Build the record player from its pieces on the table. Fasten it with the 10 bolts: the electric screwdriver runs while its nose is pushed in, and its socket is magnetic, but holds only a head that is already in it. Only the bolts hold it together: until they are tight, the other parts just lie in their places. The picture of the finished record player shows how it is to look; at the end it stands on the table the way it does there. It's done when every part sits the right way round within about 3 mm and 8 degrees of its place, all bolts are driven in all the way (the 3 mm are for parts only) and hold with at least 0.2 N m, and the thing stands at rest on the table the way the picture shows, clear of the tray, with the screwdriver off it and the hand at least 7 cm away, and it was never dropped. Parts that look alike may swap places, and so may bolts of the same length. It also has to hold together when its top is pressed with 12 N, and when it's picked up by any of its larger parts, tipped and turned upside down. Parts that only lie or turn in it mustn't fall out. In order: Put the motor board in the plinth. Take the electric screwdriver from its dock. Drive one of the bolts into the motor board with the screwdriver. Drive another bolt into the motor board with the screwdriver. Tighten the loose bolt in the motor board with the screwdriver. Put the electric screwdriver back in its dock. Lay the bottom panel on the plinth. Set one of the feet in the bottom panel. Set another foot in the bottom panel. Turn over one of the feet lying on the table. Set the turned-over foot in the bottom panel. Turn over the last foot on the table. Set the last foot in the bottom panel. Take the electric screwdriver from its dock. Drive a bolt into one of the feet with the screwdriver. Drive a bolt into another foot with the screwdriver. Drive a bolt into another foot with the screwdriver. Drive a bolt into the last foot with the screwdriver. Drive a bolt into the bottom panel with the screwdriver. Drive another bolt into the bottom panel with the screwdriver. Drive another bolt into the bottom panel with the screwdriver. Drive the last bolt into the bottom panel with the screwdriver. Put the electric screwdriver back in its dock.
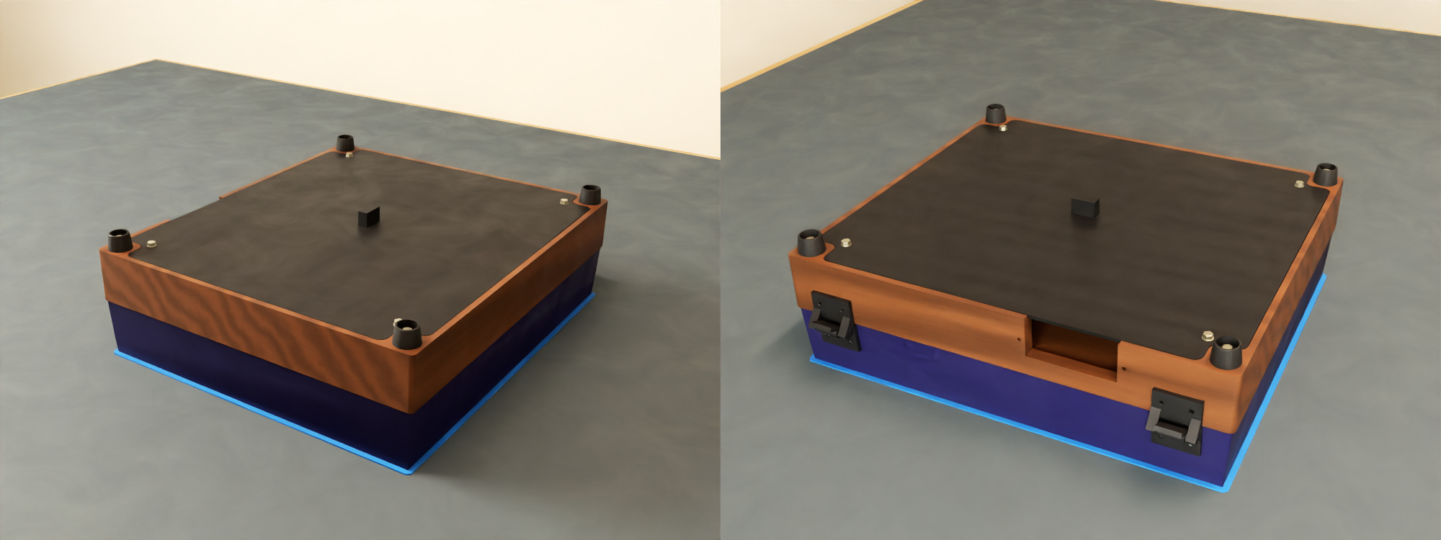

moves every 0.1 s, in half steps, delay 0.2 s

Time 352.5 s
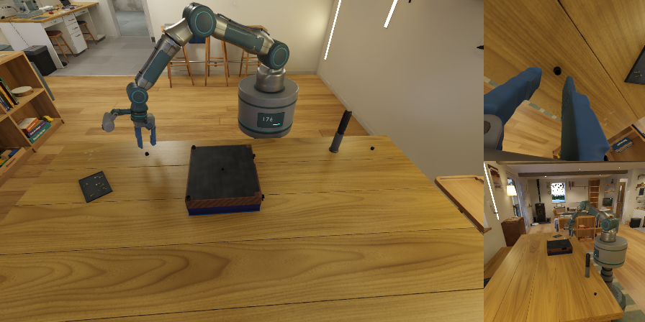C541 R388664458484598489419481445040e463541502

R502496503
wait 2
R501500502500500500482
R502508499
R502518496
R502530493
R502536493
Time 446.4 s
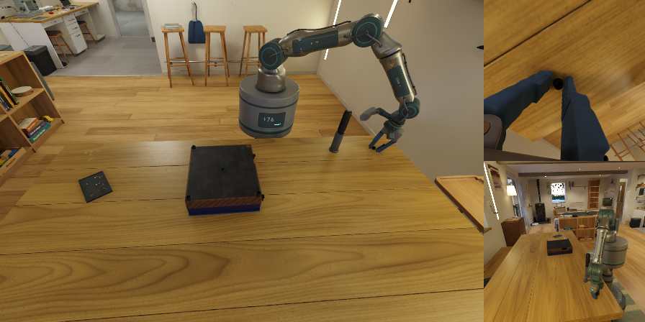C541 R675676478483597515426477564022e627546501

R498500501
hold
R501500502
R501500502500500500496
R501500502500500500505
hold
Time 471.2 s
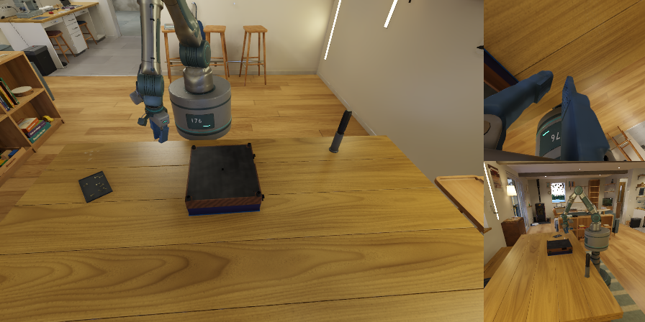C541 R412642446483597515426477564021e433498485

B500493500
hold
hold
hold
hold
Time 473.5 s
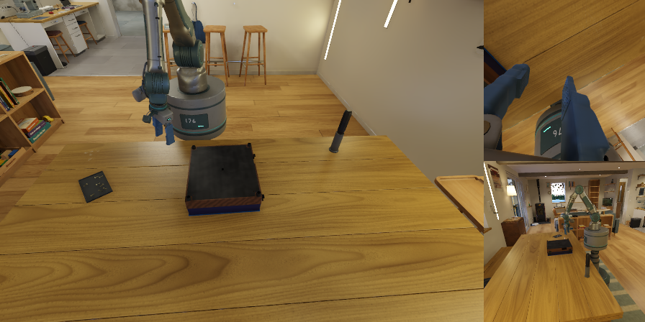C541 R421641452476596514423472558058e438495488

R596490543498482514500
R596492543495482514500
R596492543495482514500
R596492540493482513500
R596492537493480513500
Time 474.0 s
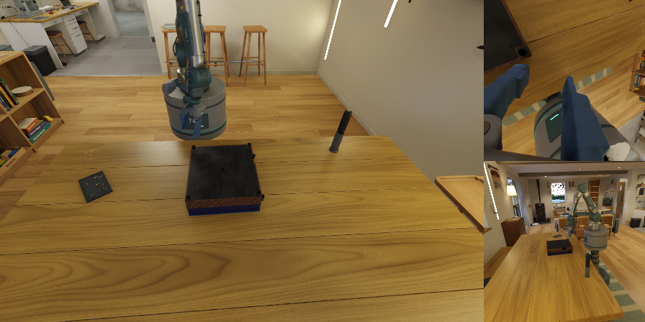C541 R442639462462592507420464548058e453493494

R597494534490480513500
R598494533488478514500
R600494529484478512500
R602494525483478511500
R601496521482478509500
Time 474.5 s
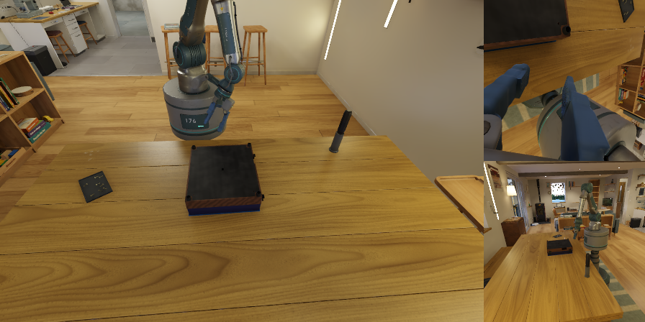C541 R470637471449585487418456536058e477494505

R603496517482478509500
R605496513479478506500
R607496511478478504500
R606496510477478503500
R606496510478476501500
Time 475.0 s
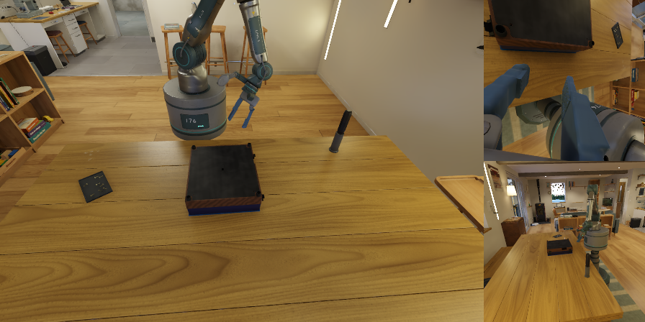C541 R497636475448576462415455527058e495500516

R606496510477476500500
R606496510476476495500
R607498509475476494500
R609498507477476493500
R609498507478476491500
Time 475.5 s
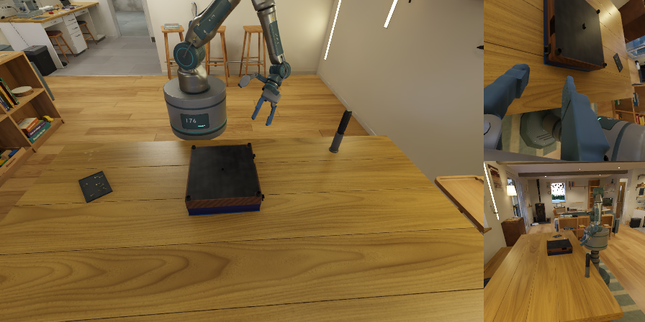C541 R522636477457567440411460519058e507507524

R609498507478476491500
R609498507479476489500
R610498506480476487500
R608496506481476485500
R606496507481476485500
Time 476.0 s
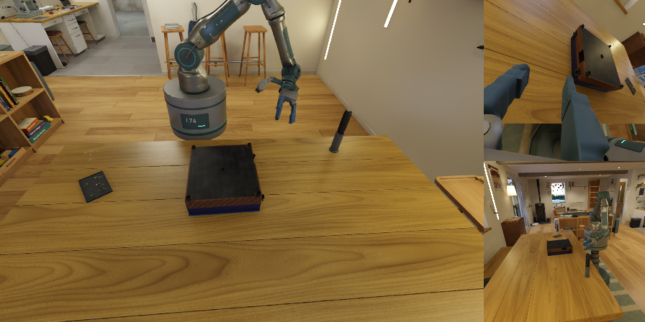C541 R551636478475556421405469508058e518517533

R609496507482476483500
R610498509482476483500
R610500509484474482500
R610500509485474481500
R610502506488474481500
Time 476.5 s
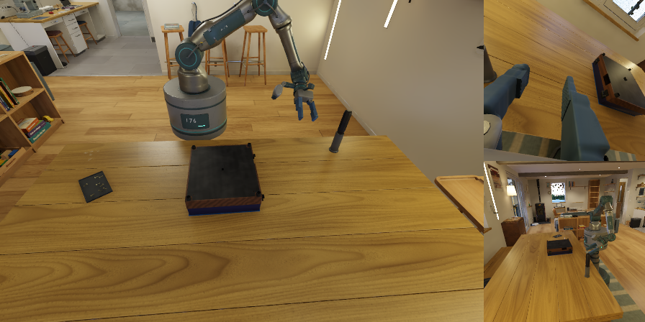C541 R583636481502543410402483490058e527529540

R610502506488476481500
R602502505489476483500
R588500506492478483500
R564498504495484486500
R542498503496490491500
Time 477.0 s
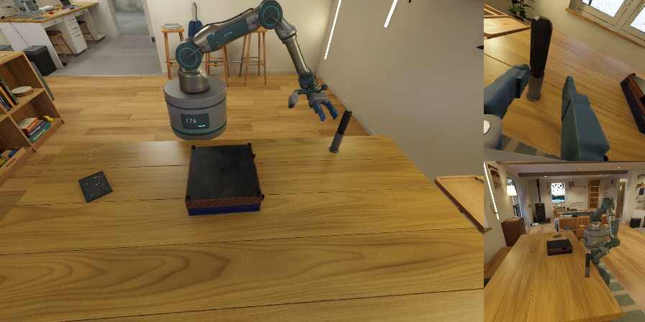C541 R608637482523534409404495474058e533539541

R521498501
R504498499499496498500
R497496500
hold
hold
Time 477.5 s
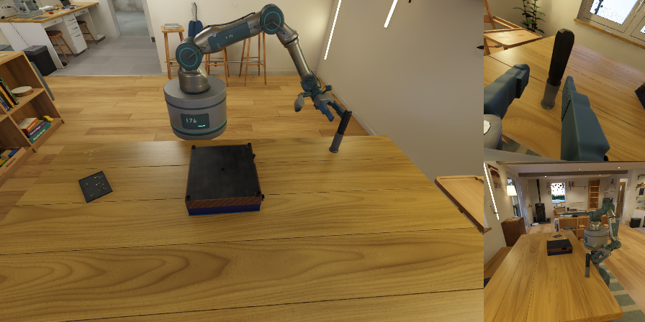C541 R616637483531530410405499467058e535544541

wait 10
R500498493
R502500483500502500500
R506504468
R511508459500504500500
R512508453
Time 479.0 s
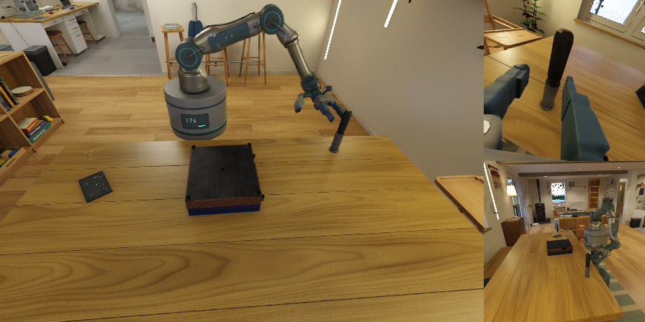C541 R616638480530530410405500468058e535546539

R513506455
R512500460
R512500463
R511498471
R509498476
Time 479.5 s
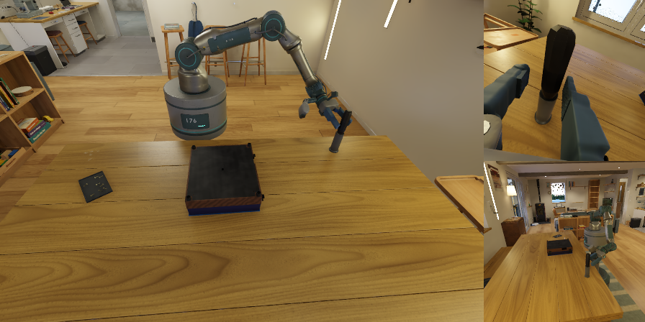C541 R620640469529530409405499470058e537550533

R507496487
R504498495
hold
R498498501
hold
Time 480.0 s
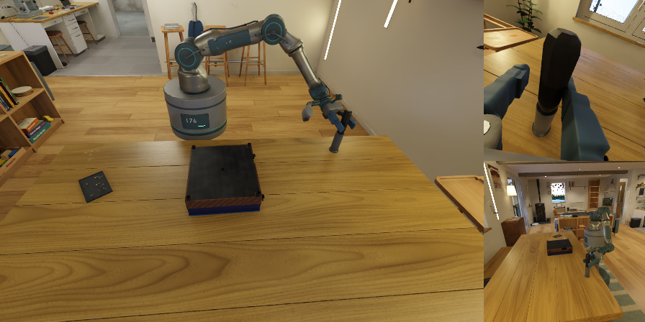C541 R622640464529530409405499469058e537552530

hold
hold
R498496501500500500460
R498496501500500500460
R498496501500500500460
R497496502500500500461
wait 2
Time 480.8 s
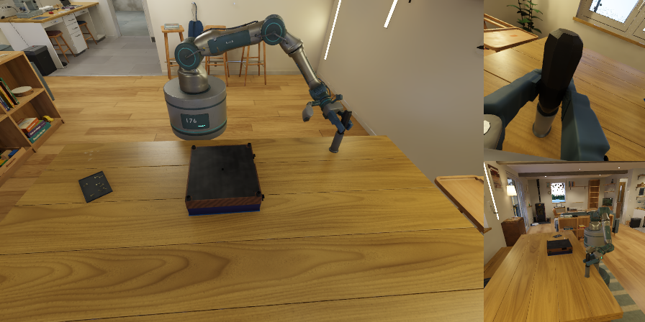C541 R623640464529530409405499469031e537553530

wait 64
R497492502
R497482502
R497464502
R497444502
R500432503
R498428501
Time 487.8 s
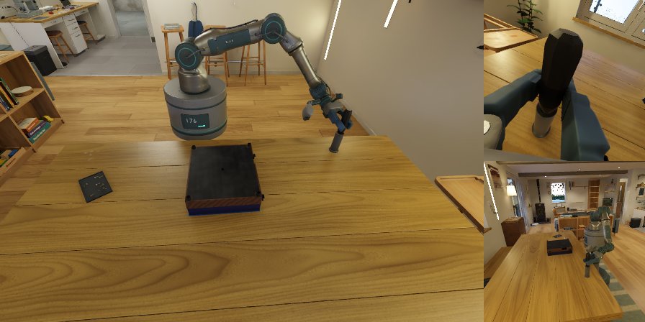C541 R622636464529530409405499469031e536548530

R500428503
R500428503
R498428504
R498430504
R498438504
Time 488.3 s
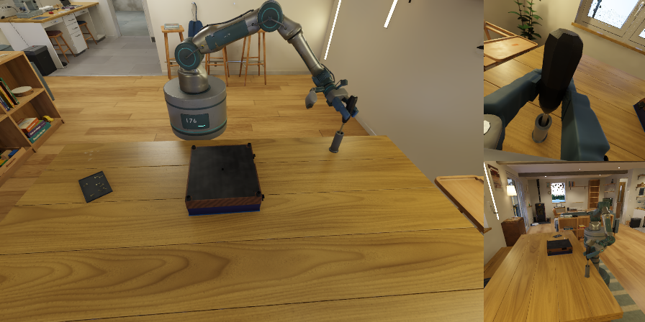C541 R623621464529530409405499469031e532539531

R500452503
R500470503
R498486501
R498492501
hold
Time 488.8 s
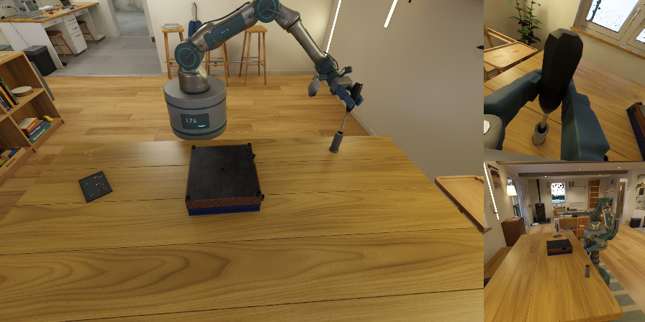C541 R623608464529530409405499469031e528531531

hold
R497496502
B497493500
B493480500
B488467501
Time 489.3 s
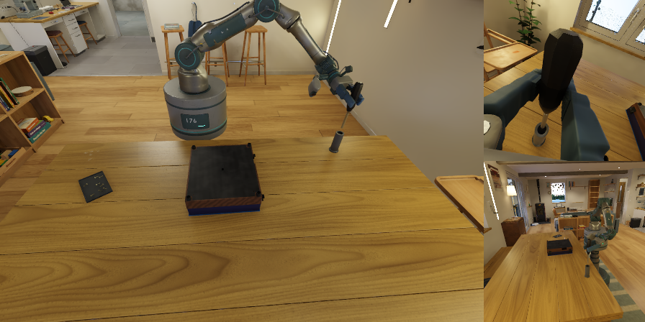C541 R623608464529530409405499469031e527531532

B486462501
B488468500
B494483500
hold
hold
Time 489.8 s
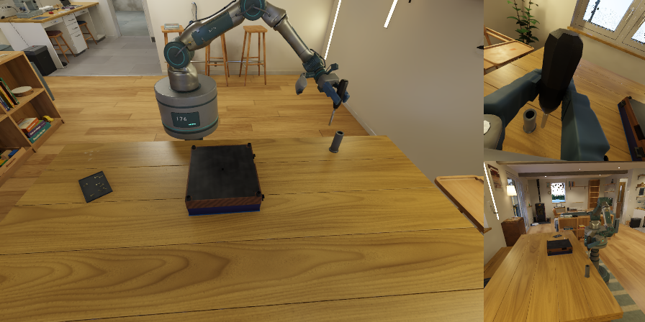C541 R606607469529530409405500469031e512532536

hold
hold
hold
hold
hold
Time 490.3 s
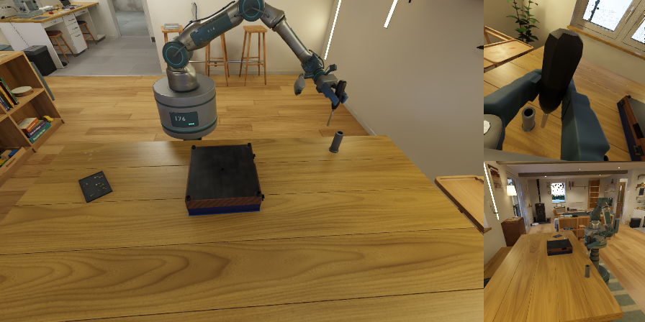C541 R607608469529530409405499469031e512531536

hold
hold
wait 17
R487494500500502500500
R472492496502506499500
R447490490502514496500
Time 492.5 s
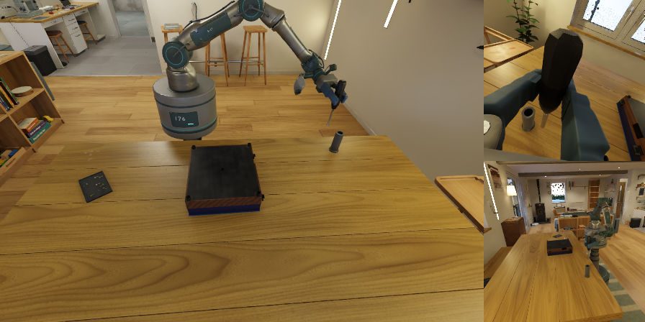C541 R607608469529530409405499469031e512531536

R425490484502520496500
R404492480502526496500
R389490477504528495500
R382490474504532495500
R381488473504532495500
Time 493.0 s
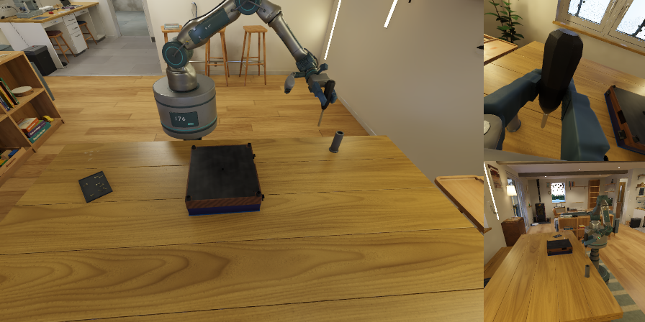C541 R588607465514531406401503486031e507524535

R382492477502532496500
R379494480501534494500
R377496484501534494500
R377494484501534494500
R378494482501532494500
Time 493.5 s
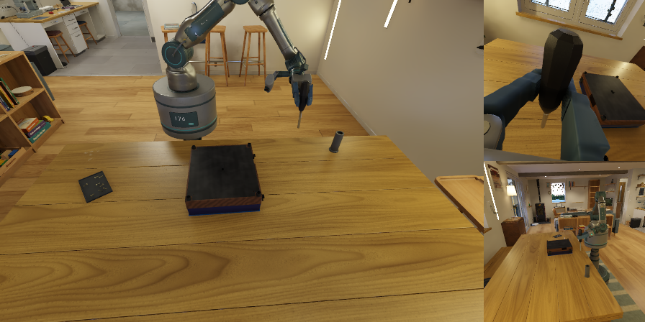C541 R558606458490533406401508513031e500515531

R381496483501534494500
R381498483501534494500
R381498483502534496500
R379498484499534496500
R382498487499534496500
